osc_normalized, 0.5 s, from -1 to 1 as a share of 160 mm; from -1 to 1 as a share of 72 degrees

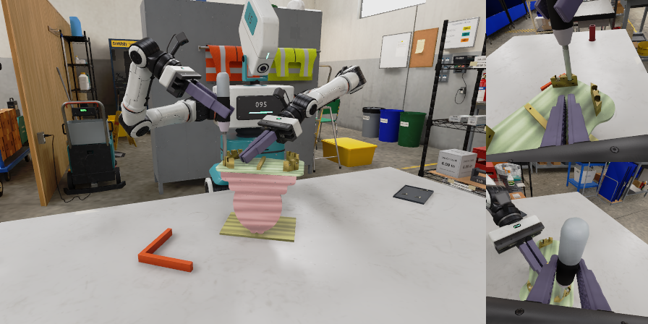R 567 -244 323, 41 72 -55, 87 -50 0, 32. L 553 -189 195, 30 -82 -49, -94 -35 0, 4. Base. Camera 1328 -427 409, -92 27 -27, 29 96 0

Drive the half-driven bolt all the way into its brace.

[0.004, -0.001, 0.038, 0.000, 0.000, 0.000, 1.00, 0.000, 0.000, 0.000, 0.000, 0.000, 0.000, 0.89, 0.000, 0.000, 0.000]
